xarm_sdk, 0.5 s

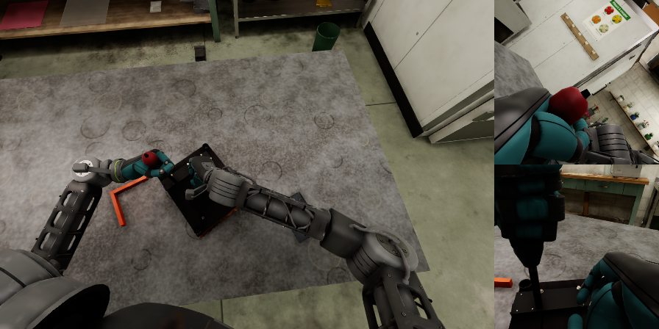R 326 267 93, -30 39 -87, 80 61 0, 7, tips 18 31 106, 18 63 108, 6 44 74, -10 40 66. L 284 258 235, -18 -98 2, -98 18 0, 0, tips 35 -64 103, 20 -38 68, 5 -37 68, -10 -34 62. Base. Camera 211 22 737, 33 14 -93, 40 -92 0
right.set_servo_cartesian([326.5, 267.0, 93.3, -179.9, -29.8, 127.2])
right.set_gripper_position(59)
right.move_thumb(17.7, 31.5, 106.4)
right.move_index(18.0, 62.9, 107.8)
right.move_middle(6.0, 43.5, 73.8)
right.move_ring(-10.2, 39.8, 65.6)
left.set_servo_cartesian([284.2, 257.8, 235.0, -3.3, -88.6, 83.1])
left.set_gripper_position(0)
left.move_thumb(35.2, -64.3, 102.8)
left.move_index(19.7, -38.1, 67.9)
left.move_middle(5.1, -36.9, 67.6)
left.move_ring(-9.5, -34.1, 61.6)
base.move(0.0, 0.0, 0.0)

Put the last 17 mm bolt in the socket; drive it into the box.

right.set_servo_cartesian([326.3, 266.7, 93.3, -179.9, -29.7, 127.3])
right.set_gripper_position(60)
right.move_thumb(18.2, 31.5, 107.2)
right.move_index(18.0, 62.7, 107.7)
right.move_middle(5.7, 43.9, 73.8)
right.move_ring(-10.2, 40.4, 65.5)
left.set_servo_cartesian([284.2, 258.0, 232.1, 0.2, -88.0, 79.6])
left.move_thumb(34.7, -65.7, 102.1)
left.move_index(21.1, -46.1, 56.9)
left.move_middle(5.6, -43.9, 57.5)
left.move_ring(-10.4, -43.0, 55.4)
base.move(0.1, 0.2, 0.0)
